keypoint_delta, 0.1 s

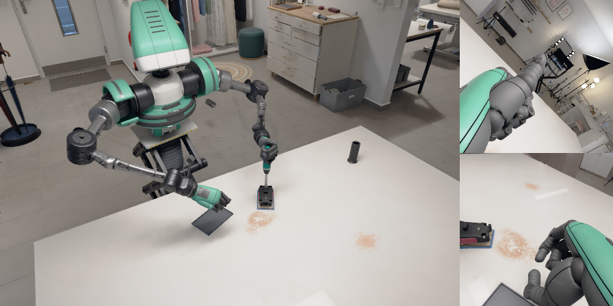R -64 861 898, 35 86 38, 87 -15 -47, 4, tips 18 33 107, 18 61 108, 7 43 74, -10 40 66, -22 39 59. L 87 732 1008, -55 0 -84, -84 5 55, 0, tips 66 -94 80, 22 -35 63, 5 -34 66, -11 -28 57, -27 -36 69. Base. Camera 1738, -2 58 82, 100 4 0

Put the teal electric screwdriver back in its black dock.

R501500500495502501503500497t500500500i500500500m500501500r500500500l500500500 L500503500499499500499499500t498499500i500498497m500497496r500497496l500500498
